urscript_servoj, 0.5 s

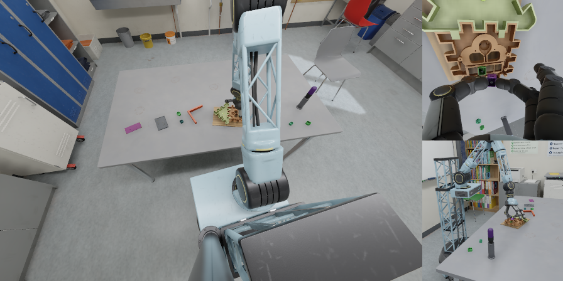R joints 3 38 -13 124 -56 7 64, 624 -214 75, 19 -29 -94, 90 -34 29, 12, tips 0 -20 158, 30 94 176, 0 15 160, -30 95 176. Torso joints 505. Base. Camera 4 187 878, 47 -13 -88, -26 -96 0
servoj([0.0538, 0.6654, -0.2356, 2.1586, -0.9736, 0.1228, 1.1238])
rq_move(235)
set_thumb([0.000, -0.020, 0.158])
set_index([0.030, 0.094, 0.176])
set_middle([0.000, 0.015, 0.160])
set_ring([-0.030, 0.095, 0.176])
set_torso([0.505])
set_base([0.000, 0.000, 0.0000])

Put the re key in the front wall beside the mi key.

servoj([-0.0138, 0.6827, -0.2966, 2.1635, -0.9851, 0.0945, 1.1556])
rq_move(255)
set_thumb([0.000, -0.016, 0.156])
set_index([0.030, 0.094, 0.177])
set_middle([0.000, 0.009, 0.158])
set_base([0.000, 0.000, 0.0002])
